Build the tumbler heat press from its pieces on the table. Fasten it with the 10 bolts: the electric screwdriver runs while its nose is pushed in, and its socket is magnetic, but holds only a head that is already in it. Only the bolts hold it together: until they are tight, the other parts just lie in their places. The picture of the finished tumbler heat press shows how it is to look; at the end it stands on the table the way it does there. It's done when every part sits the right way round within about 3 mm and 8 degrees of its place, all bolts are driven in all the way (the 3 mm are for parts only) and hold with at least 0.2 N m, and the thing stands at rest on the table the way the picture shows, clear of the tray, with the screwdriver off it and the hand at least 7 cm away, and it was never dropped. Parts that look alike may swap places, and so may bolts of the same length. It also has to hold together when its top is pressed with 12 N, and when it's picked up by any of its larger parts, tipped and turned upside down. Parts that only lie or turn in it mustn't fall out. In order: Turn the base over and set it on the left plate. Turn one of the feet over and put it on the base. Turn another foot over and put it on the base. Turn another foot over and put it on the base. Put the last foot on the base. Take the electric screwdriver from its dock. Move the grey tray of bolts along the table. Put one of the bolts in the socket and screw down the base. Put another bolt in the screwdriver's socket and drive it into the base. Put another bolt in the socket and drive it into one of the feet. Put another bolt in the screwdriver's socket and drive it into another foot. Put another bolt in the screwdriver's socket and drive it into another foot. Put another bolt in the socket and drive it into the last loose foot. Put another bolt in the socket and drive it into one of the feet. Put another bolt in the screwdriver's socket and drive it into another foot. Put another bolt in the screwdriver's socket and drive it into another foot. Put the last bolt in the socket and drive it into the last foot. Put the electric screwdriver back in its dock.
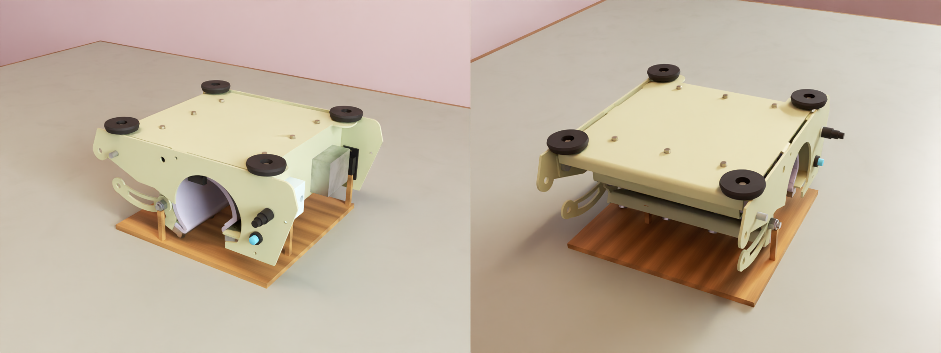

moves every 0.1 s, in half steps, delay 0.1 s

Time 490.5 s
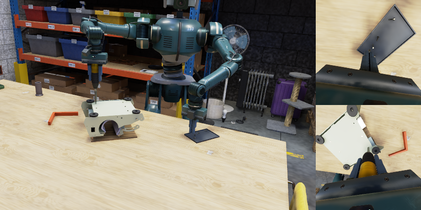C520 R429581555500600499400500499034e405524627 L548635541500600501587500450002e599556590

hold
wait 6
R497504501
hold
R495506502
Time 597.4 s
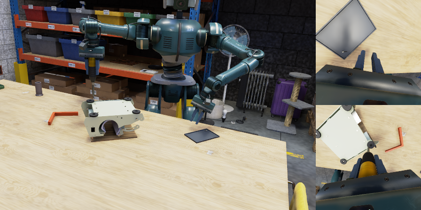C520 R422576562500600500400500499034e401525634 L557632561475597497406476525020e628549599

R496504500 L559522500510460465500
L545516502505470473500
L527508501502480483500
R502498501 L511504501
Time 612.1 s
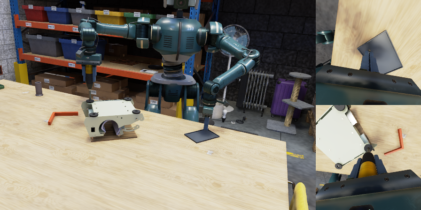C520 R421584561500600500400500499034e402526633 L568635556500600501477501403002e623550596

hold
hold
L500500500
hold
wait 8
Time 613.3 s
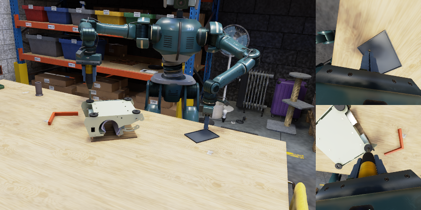C520 R421584561500600500400500499034e402526633 L568635556500600501477501403002e623550596

hold
R500502500 L496500500499504502500
R499496502 L489496499499512506500
R504484502 L479492500498526512500
R511474501 L470488502495540518500
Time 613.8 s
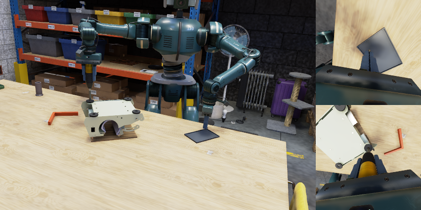C520 R421583561500600500400500499034e402526633 L566635556497600500471500404002e623550596

R531462501 L461486504491552525500
R556464501 L456484506487558527500
R578476499 L451482505484562530500
R596488500 L449480502482562529500
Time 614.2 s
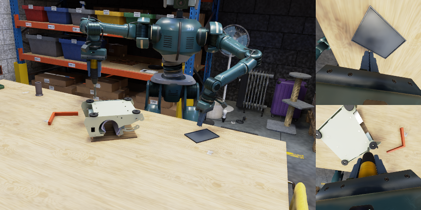C520 R431576561500600500400500499034e403524630 L556631557476597497434482427002e627552599

R604494502 L449480502478562529500
R606494501e527482455 L452480501473560529500
R606494501 L453480502471558528500
R609494500 L452480504469556528500
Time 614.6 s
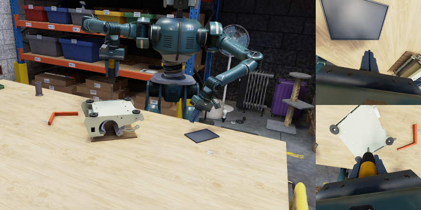C520 R451575561500600500400500499034e407522623 L547627557458591496417460461002e628554600

R609496500 L452480504464556528500
R608494502e548482444 L455482503461554526500
R610492503 L455480503458550527500
R611492501 L453478502455548528500
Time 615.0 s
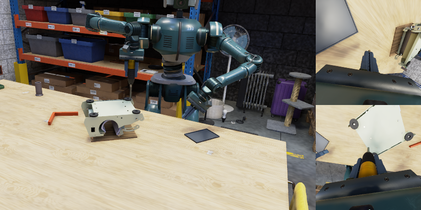C520 R474575561500600500400500499034e416519612 L537623557439579494421439508002e629558603

R602496501 L453478502452546526500
R591498500 L452478504450544525500
R572500501e550488466 L453476506447542526500
R552500501 L454476505445538525500
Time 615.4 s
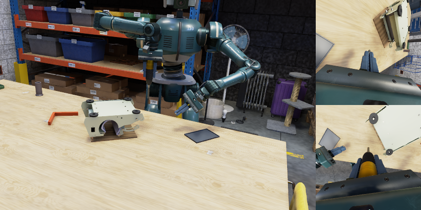C520 R495574561499600500400499499034e429516600 L527618558422563492444437553002e628566606

R527502501 L455476503443534526500
R509504500 L455476503441532525500
L454476505439530524500
L454478505437526525500
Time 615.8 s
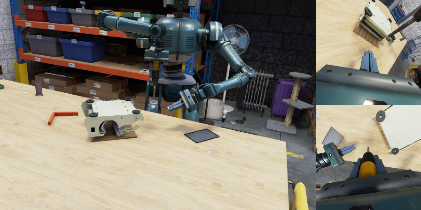C520 R500575561500600500400500500034e434515597 L518613559410544491472459587002e624576610

L453480502442520523500
L452484501451516519500
L450488500466510513500
L451492498477506508500
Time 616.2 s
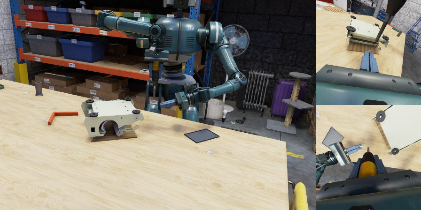C520 R500575561500600500400500499034e434515597 L506609559403524491489494599002e613588615

L461494497
L473498499
L485500499500500500500
hold
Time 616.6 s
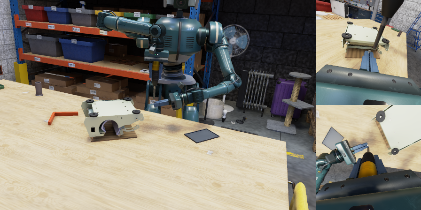C520 R500575561500600500400500499034e434515597 L500608559403523491490499600002e609589614

hold
hold
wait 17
R498500495
R497504489
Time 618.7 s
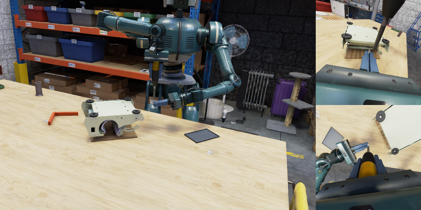C520 R500575561500600500400500499034e434515597 L500608558403522491491499600002e608589614

R498510487
R500512488
R499512493
R501512498
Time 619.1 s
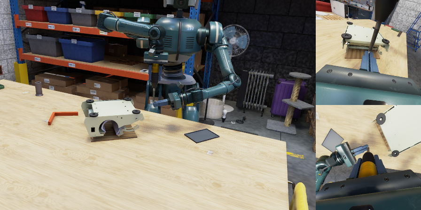C520 R500577559500600500400500499034e435517596 L500608558403522491491499600002e608589614

R500514500 L500498500499500506500
R500516500 L498494499498500512500
R499516502 L496492500497500521500
R499514502 L496490500496500528500
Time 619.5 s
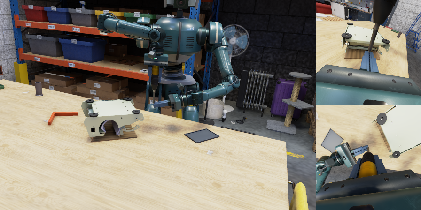C520 R500580558500600500400500499034e435518596 L500609558402516491491499600001e605592617

L496490500497500526500
L497490501497500521500
R499504502
R499502502
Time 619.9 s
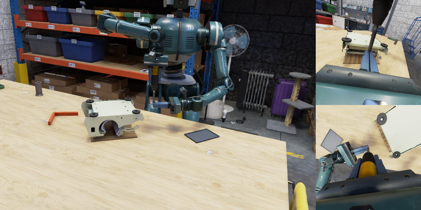C520 R500580559500600500400500499034e435518596 L499609558400503491491499600002e601596621

R499498502
R499496502 L500496500
R499496502
hold
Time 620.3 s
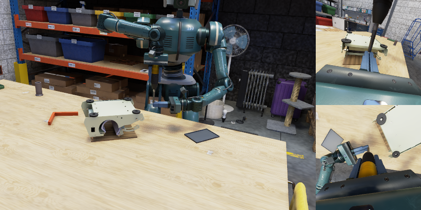C520 R500578559500600500400500499034e435517596 L499608558400502491491500600001e600596621

hold
hold
hold
hold
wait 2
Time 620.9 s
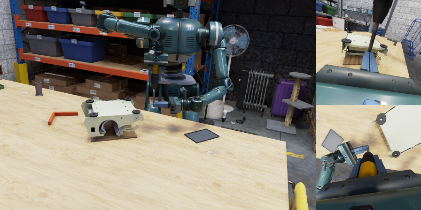C520 R500578559500600500400500499034e435517596 L499608558400502491491500600002e600596621

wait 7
L500498500499500502514
L500498500499500502507
hold
hold
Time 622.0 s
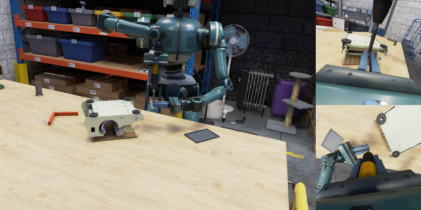C520 R500579559500600500400500499034e435517596 L499608558400501491491500600007e600596622

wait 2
R500500500
R500494500
R500486500
R498476499 L502500501501500498500
R496466495 L504502502
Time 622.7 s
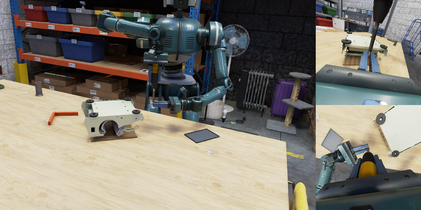C520 R499576559500600500400500499034e435517596 L499608558400502491491500600007e600596621

R482468488 L515502501501500489500
R464474478 L532500504503500479523
R443484467 L555494507503500465500
R426492455 L574488511504500455500
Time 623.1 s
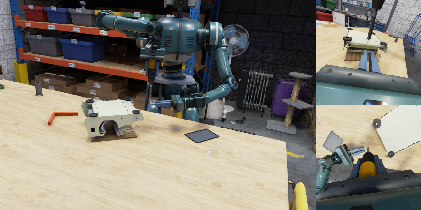C520 R494572555500600500400500499034e433515598 L504608559401512491491499600007e606594620

R414498449 L588480514505500448500
R412500445 L595474518506500447500
R411502447 L599470520506500444500
R411504450e489504508 L602468517506502444500
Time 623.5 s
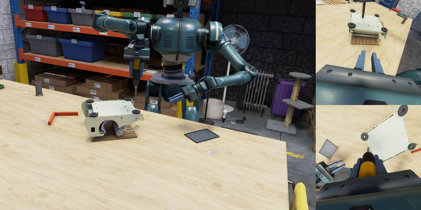C520 R476571544500600500400500499034e428517601 L522603562413548491490500599023e628575612

R410506449 L605468516506502444500
R410506449 L606468519507500445500
R408506448 L608466520506500444500e532420499
R409502446 L609466521506502442500
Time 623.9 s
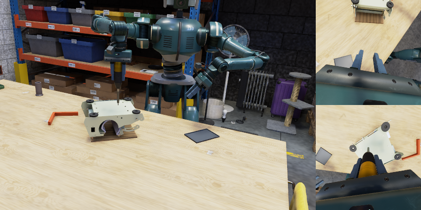C520 R454573532500600501400500499034e426520601 L547595566443582494490500599030e642551611

R416504445 L610466523506502442500
R423508449 L610464523508500443500
R440510460 L603462520506500447500
R460512474 L592464516506502451500
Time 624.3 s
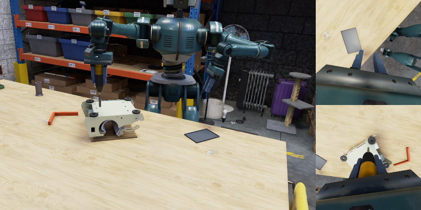C520 R438575522501600501400501499034e433522597 L570588571479598497489500599030e645539611

R478510486 L573472512505502462500
R492508493 L550480509504502475500
L528488506503500486500
hold
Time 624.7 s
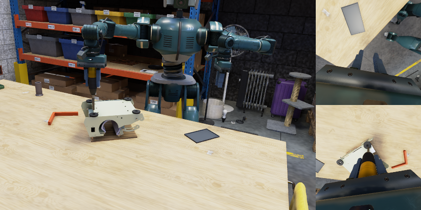C520 R435577520500600500400500499034e435524595 L581583573499600500490500599030e646535612

R503498499
L500500500501502498500
hold
hold
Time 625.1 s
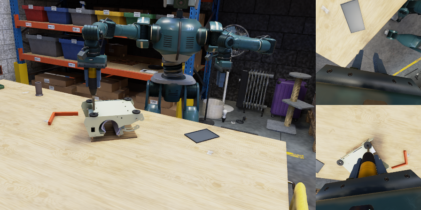C520 R435578520500600500400500499034e435524595 L582583573500600500490500600030e646535611

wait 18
R501500498
R500504496
R499508493
R499508493
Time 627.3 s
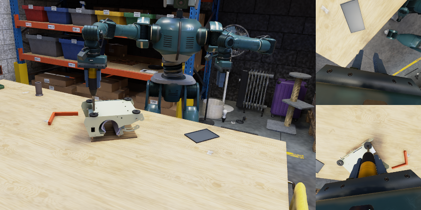C520 R435578519500600500400500499034e436525594 L582583573500600501490500600030e645535611

R501508494
R502504496
R501502498
R499502497
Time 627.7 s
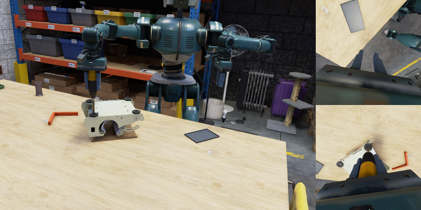C520 R435580518500600500400500499034e438526593 L582583573500600500491500600030e645535611

R500504496
hold
R501504498
R500504500
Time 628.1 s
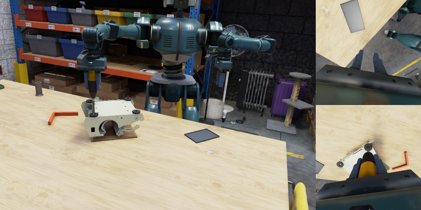C520 R436580518500600501400500500034e440526592 L582583573500600500491500600030e645535611

R499504502
R499504502
R501506503
R501508503
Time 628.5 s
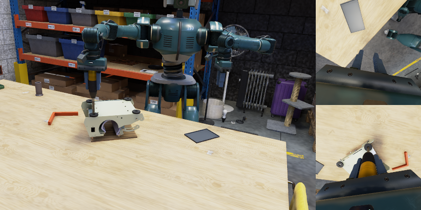C520 R436580518500600500400500499034e438526593 L582583573500600500491500600030e645535611

R500510500
R498512499
R499512497
hold
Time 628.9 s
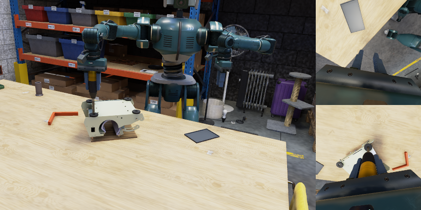C520 R435581518500600500400500499034e438526593 L582583573500600500491500600030e645535611

R502512496
R500516496
R497520496
R495526497
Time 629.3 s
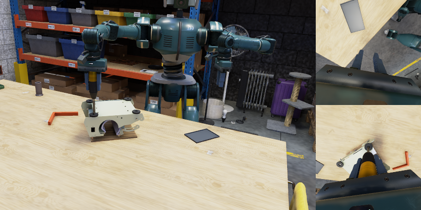C520 R436581518501600501400501499034e439526593 L582583573500600500490500600030e646535611

R496530500
hold
hold
hold
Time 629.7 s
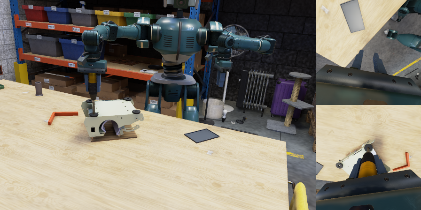C520 R436582518500600500400500499034e438527593 L582583573500600500491500600030e645535611

hold
hold
hold
R497520501
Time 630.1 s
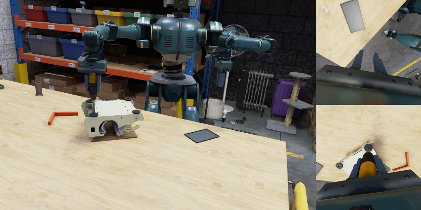C520 R436582518500600499400500499034e438527593 L582583573500600500490500600030e645535611

hold
hold
hold
hold
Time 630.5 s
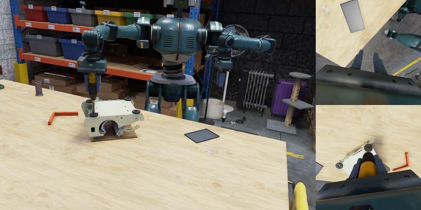C520 R436582518500600499400500499034e438527593 L582583573500600500490500600030e645535611

hold
hold
hold
hold
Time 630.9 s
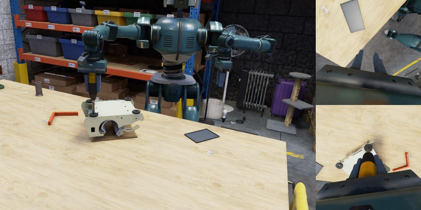C520 R436582518500600499400500499034e438527593 L582583573500600500491500600030e645535611

hold
hold
hold
hold
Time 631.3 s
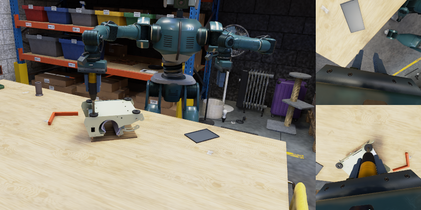C520 R436582518500600499400500499034e438527593 L582583573500600500491500600030e645535611

hold
hold
hold
hold
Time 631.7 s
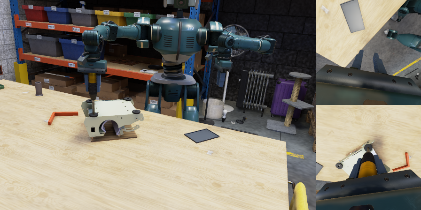C520 R436582518500600499400500499034e438527593 L582583573500600500491500600030e645535611

hold
hold
hold
hold
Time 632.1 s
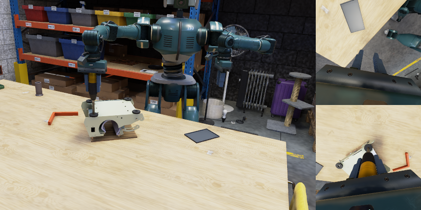C520 R436582518500600499400500499034e438527593 L582583573500600500491500600030e645535611

hold
R499522502
hold
hold
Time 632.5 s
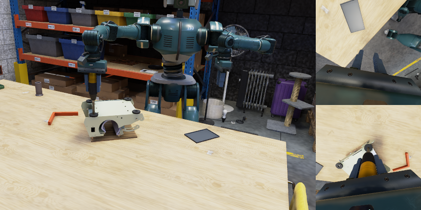C520 R436582518500600500400500499034e438527593 L582583573500600500491500600030e645535611

R496522500
hold
hold
hold
